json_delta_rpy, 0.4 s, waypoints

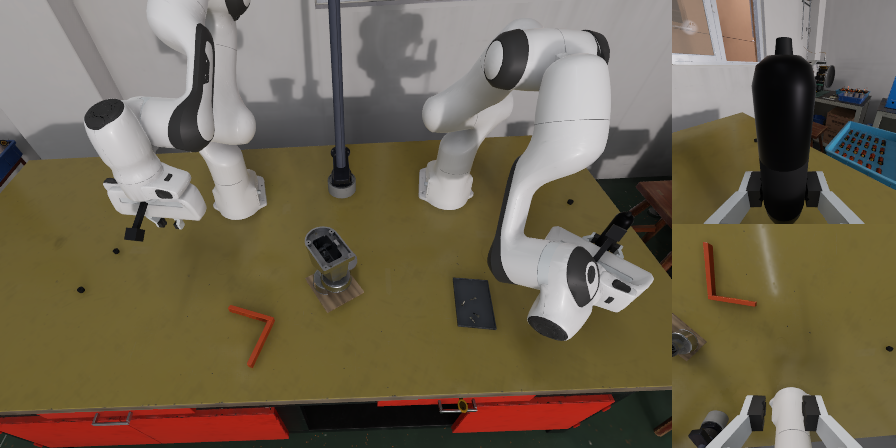R 406 -399 291, 0 2 -100, -18 -98 -2, 30. L 481 570 239, -68 73 0, 73 68 0, 32. Camera 969 -6 884, -67 -2 -74, 2 100 -4

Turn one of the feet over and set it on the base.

{"right": {"position": {"x": -4.5, "y": -140.8, "z": -77.0}, "rotation": {"roll": -0.7, "pitch": 0.1, "yaw": -26.5}}, "left": {"position": {"x": 0.2, "y": 1.1, "z": -6.4}, "rotation": {"roll": -0.1, "pitch": 0.0, "yaw": -0.8}, "grip": 0.00}}
